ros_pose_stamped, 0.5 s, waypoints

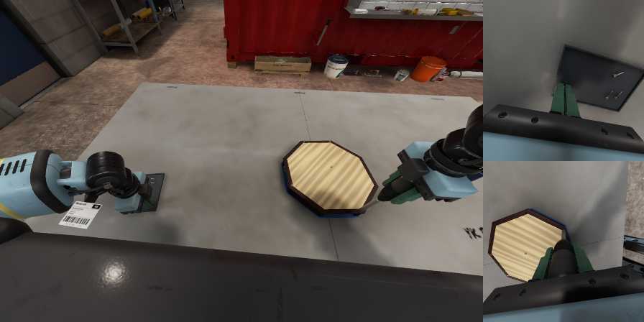R 390 -352 176, 1 -1 -100, -100 0 -1, 36. L 359 334 15, 0 0 -100, 98 21 0, 2. Base. Head 5 54. Camera 187 7 539, 59 5 -81, 9 -100 0
right_pose: {position: {x: 0.3901, y: -0.3516, z: 0.1759}, orientation: {x: 0.709, y: -0.706, z: 0.004, w: 0.000}}
right_gripper: {position: 0.0364}
left_pose: {position: {x: 0.3586, y: 0.3336, z: 0.0150}, orientation: {x: -0.629, y: -0.777, z: 0.002, w: 0.000}}
left_gripper: {position: 0.0019}
base: {forward: 0.0000, left: 0.0000, turn_left: 0.000}
head: {pan: 0.086, tilt: 0.944}

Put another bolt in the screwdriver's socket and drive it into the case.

right_pose: {position: {x: 0.3901, y: -0.3517, z: 0.1760}, orientation: {x: 0.708, y: -0.706, z: 0.004, w: 0.000}}
right_gripper: {position: 0.0000}
left_pose: {position: {x: 0.3593, y: 0.3292, z: 0.0239}, orientation: {x: -0.650, y: -0.759, z: 0.011, w: -0.008}}
left_gripper: {position: 0.0000}
base: {forward: 0.0000, left: -0.0002, turn_left: 0.000}
